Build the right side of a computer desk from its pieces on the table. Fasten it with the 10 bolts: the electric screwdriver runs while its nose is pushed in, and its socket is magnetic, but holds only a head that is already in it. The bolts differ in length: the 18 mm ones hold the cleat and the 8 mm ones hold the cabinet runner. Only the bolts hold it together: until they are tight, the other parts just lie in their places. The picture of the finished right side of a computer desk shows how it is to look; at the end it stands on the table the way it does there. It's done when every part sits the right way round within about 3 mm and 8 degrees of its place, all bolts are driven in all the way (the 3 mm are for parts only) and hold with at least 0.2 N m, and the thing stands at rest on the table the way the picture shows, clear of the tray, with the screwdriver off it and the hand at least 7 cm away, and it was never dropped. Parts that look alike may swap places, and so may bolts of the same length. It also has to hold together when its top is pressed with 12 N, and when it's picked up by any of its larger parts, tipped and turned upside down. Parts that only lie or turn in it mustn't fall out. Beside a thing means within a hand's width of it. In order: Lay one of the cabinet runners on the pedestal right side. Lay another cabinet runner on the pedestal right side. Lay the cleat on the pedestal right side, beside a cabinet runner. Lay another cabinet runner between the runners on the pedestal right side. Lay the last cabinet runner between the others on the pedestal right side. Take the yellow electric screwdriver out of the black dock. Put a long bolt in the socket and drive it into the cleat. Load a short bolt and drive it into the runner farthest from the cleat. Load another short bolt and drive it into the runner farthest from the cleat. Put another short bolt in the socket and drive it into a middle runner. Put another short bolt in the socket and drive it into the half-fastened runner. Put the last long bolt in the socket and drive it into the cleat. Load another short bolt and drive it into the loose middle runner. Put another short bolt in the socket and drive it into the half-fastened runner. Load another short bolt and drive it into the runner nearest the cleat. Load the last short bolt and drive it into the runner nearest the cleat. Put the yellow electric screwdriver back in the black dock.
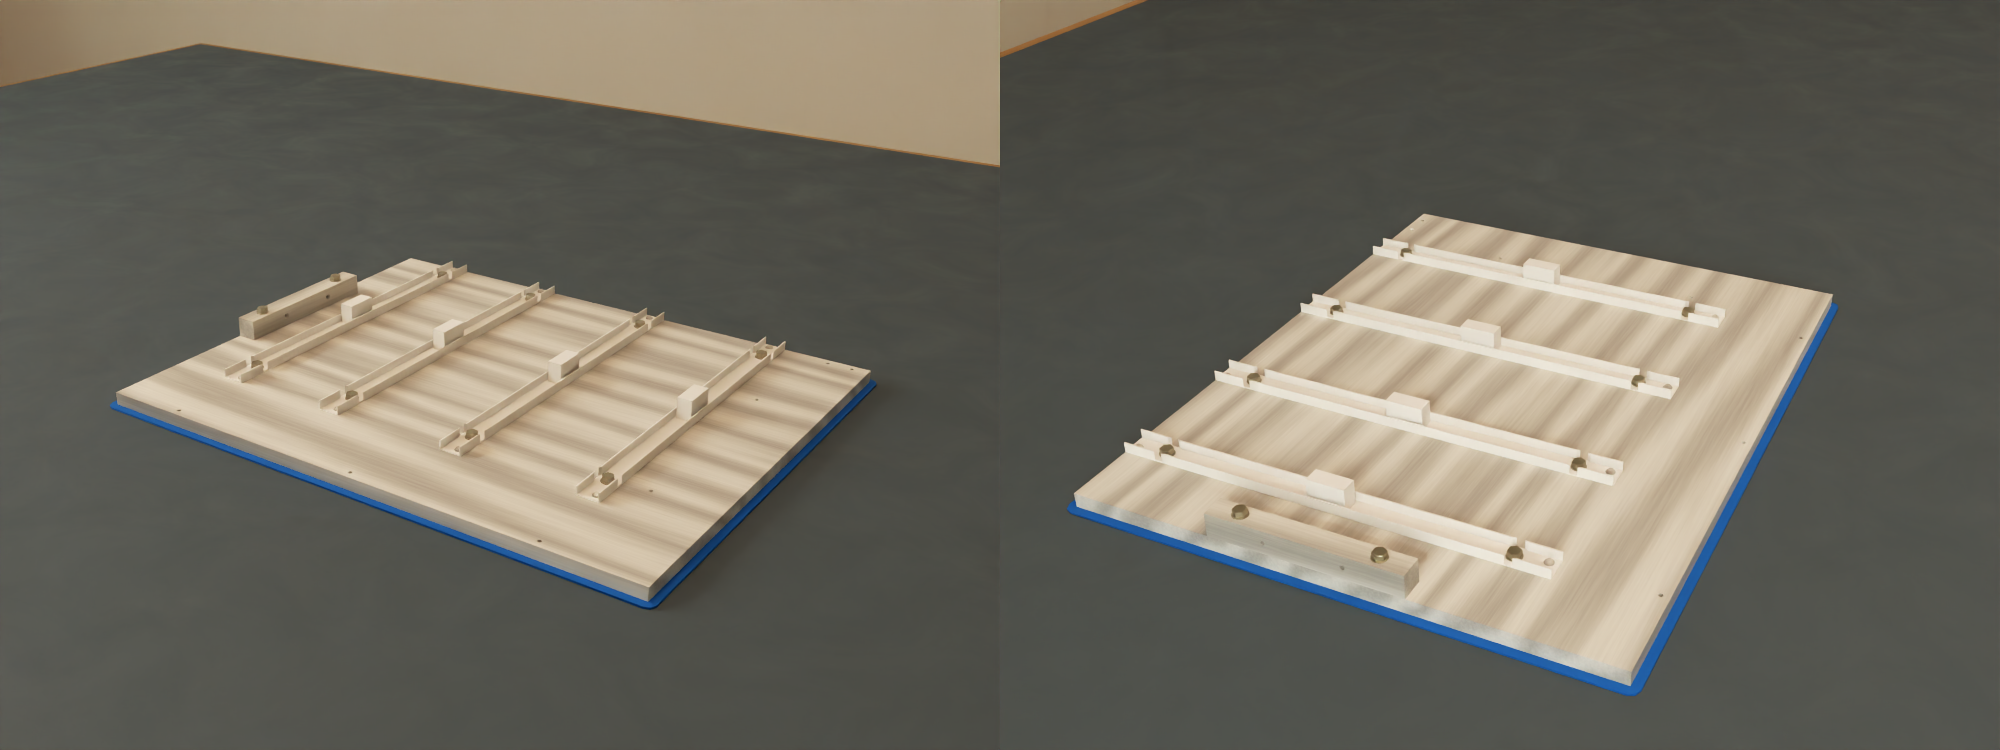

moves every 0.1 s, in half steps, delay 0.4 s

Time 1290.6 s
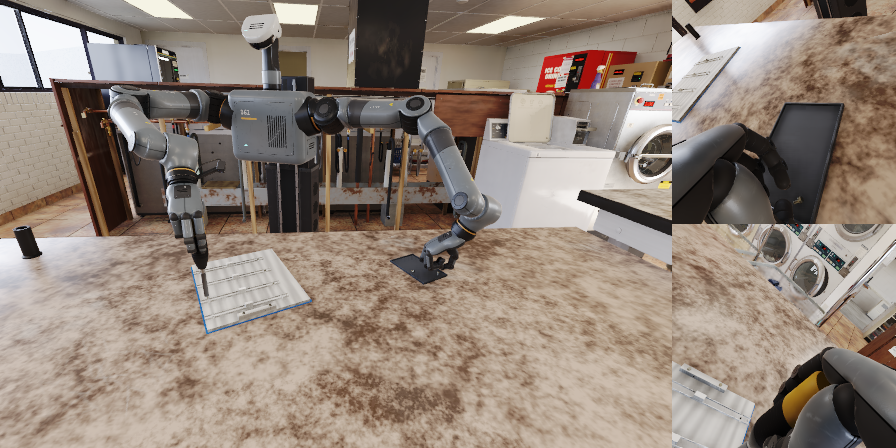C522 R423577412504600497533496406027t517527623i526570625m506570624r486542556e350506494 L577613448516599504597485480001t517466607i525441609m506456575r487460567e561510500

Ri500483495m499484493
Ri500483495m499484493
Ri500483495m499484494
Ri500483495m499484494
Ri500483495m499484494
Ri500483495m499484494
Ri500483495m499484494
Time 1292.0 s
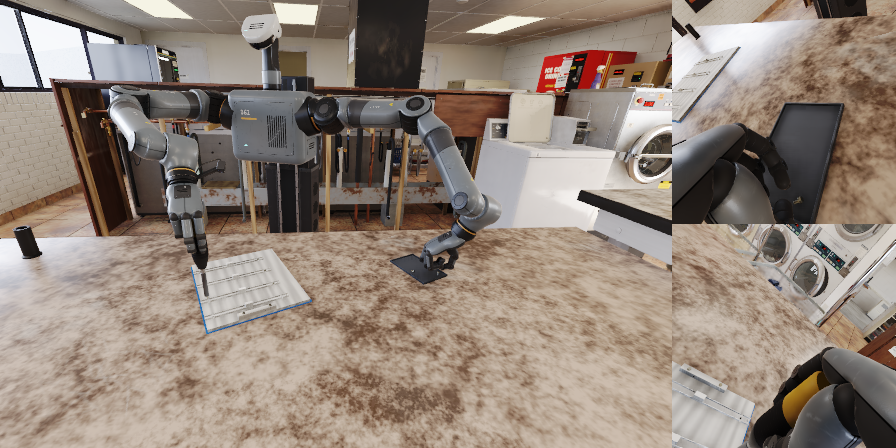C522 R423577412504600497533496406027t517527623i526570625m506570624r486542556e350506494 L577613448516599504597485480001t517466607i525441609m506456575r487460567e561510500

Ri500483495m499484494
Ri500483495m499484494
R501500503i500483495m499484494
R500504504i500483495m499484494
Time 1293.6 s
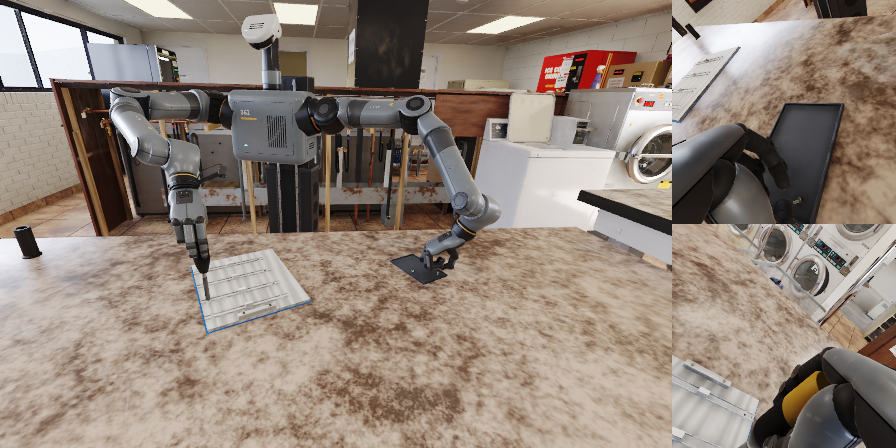C522 R423580413504600497533496406027t517527623i526570625m506570624r486542556e350508494 L577613448516599504597485480001t517466607i525441609m506456575r487460567e561510500

Ri500483495m499484494
Ri500483495m499484494
Ri500483495m499484494
R499498502i500483495m499484494
Ri500483495m499484494
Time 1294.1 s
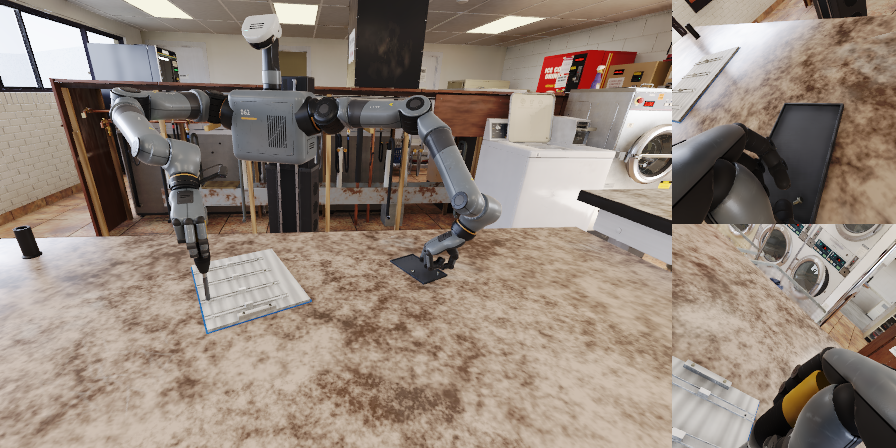C522 R423580413503600497533496406027t517527623i526570625m506570624r486542556e351508494 L577613448516599504597485480001t517466607i525441609m506456575r487460567e561510500

Ri500483495m499484494
Ri500483495m499484494
Ri500483495m499484494
Ri500483495m499484494
Ri500483495m499484494
Ri500483495m499484494
Ri500483495m499484494
Ri500483495m499484494
Ri500483495m499484494
Ri500483495m499484494
Ri500483495m499484494
Ri500483495m499484494
Ri500483495m499484494
Ri500483495m499484494
Ri500483495m499484494
Ri500483495m499484494
Rt504533486i500483495m499484494
Ri500483495m499484494
Ri500483495m499484494
Ri500483495m499484494
Ri500483495m499484494
Rt504533487i500483495m499484494
Ri500483495m499484494
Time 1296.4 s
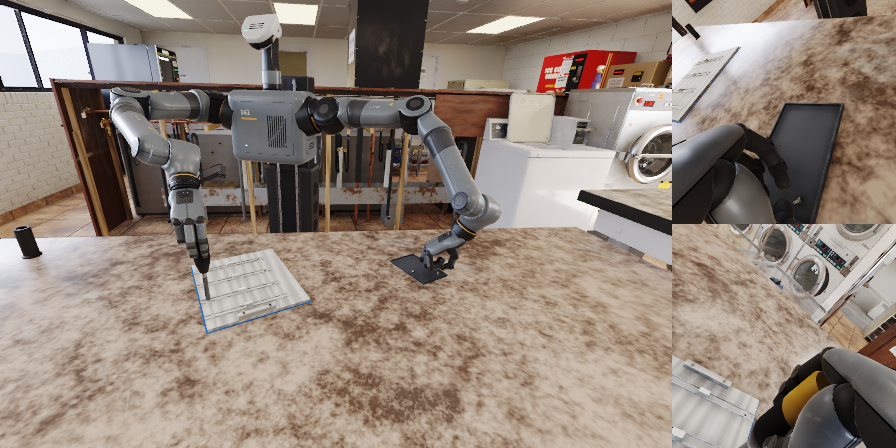C522 R423580413504600497533496406027t517527623i526570625m506570624r486542556e350508494 L577613448516599504597485480001t517466607i525441609m506456575r487460567e561510500

Ri500483495m499484494
Ri500483495m499484494
Ri500483495m499484494
Ri500483495m499484494
Ri500483495m499484494
Ri500483495m499484494
Ri500483495m499484494
Ri500483495m499484494
Ri500483495m499484494
R500498500i500483495m499484494
R503498499i500483495m499484494
R505498498i500483495m499484494
R505498498i500483495m499484494
R499498502i500483495m499484494
R493498505i500483495m499484494
R495498502i500483495m499484494
R503498495i500483495m499484494
R505498498i500483495m499484494
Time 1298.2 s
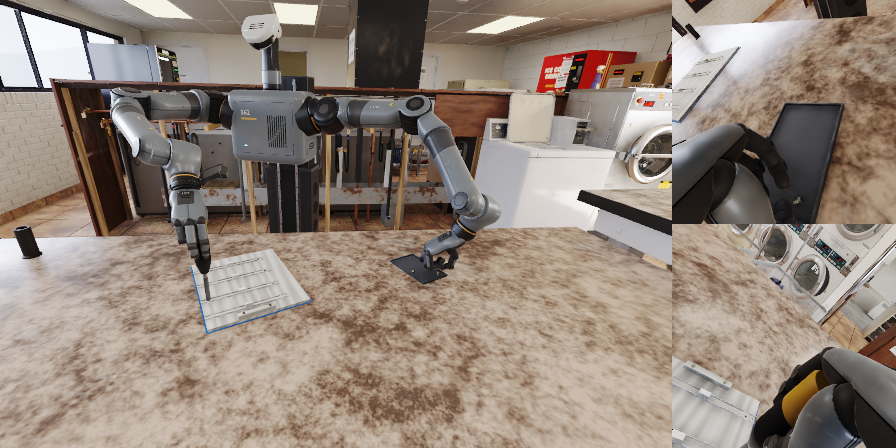C522 R424580412503600497533496406027t517527623i526570625m506570624r486542556e351508494 L577613448516599504597485480001t517466607i525441609m506456575r487460567e561510500

R500498509i500483495m499484494
R497498507i500483495m499484494
R495498497i500483495m499484494
R499498497i500483495m499484494
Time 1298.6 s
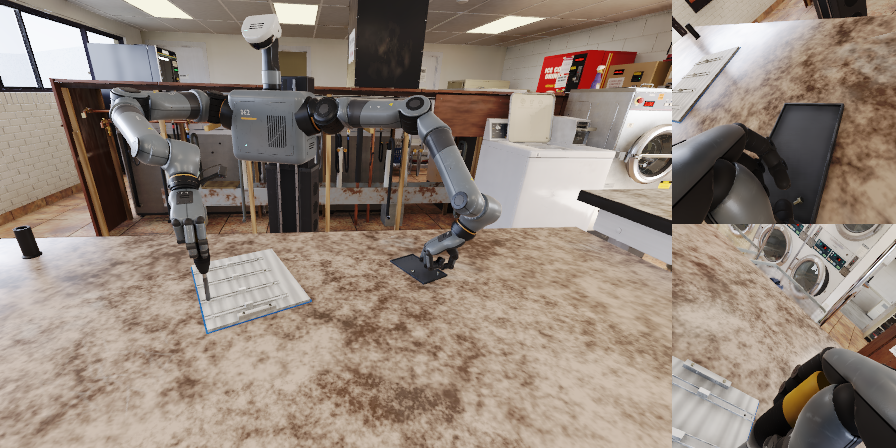C522 R424580412504600497532496406027t517527623i526570625m506570624r486542556e351508493 L577613448516599504597485480001t517466607i525441609m506456575r487460567e561510500

R505498503i500483495m499484494
R503498504i500483495m499484494
R494498499i500483495m499484494
R495498497i500483495m499484494
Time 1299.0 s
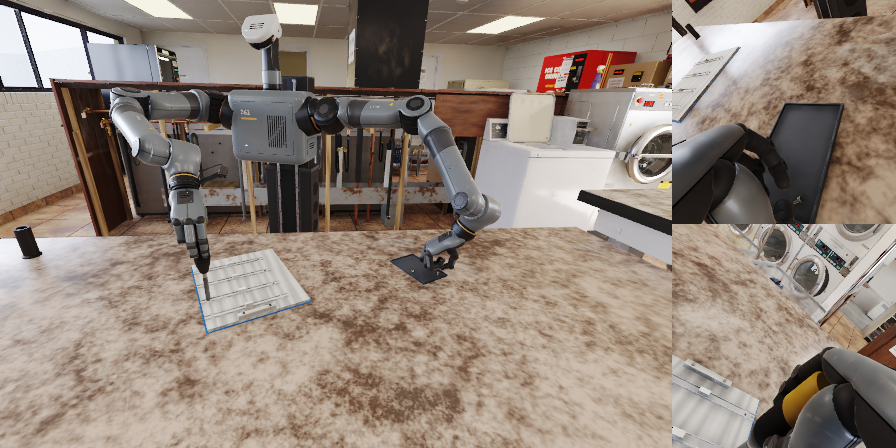C522 R423580413504600497532496406027t517527623i526570625m506570624r486542556e351508494 L577613448516599504597485480001t517466607i525441609m506456575r487460567e561510500

R505498498i500483495m499484494
R505498503i500483495m499484494
R495498506i500483495m499484494
Ri500483495m499484494
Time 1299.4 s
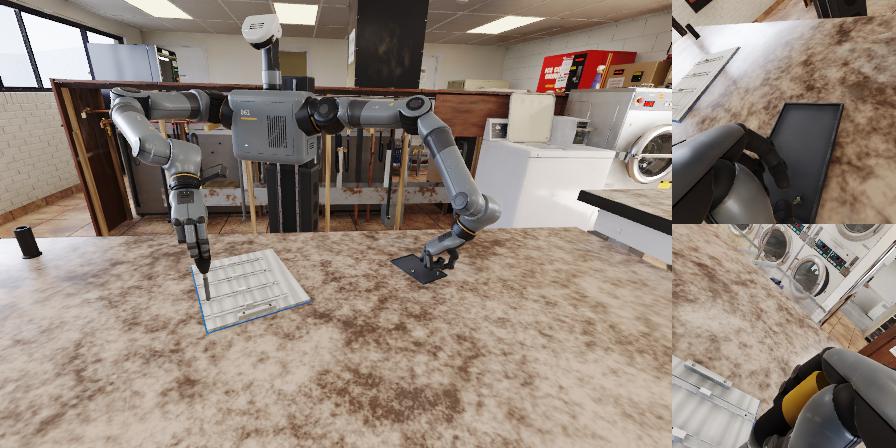C522 R423580413503600497532496406027t517527623i526570625m506570624r486542556e350508494 L577613448516599504597486480001t517466607i525441609m506456575r487460567e561510500

R497498501i500483495m499484494
R503498499i500483495m499484493
Ri500483495m499484493
Ri500483496m499484494
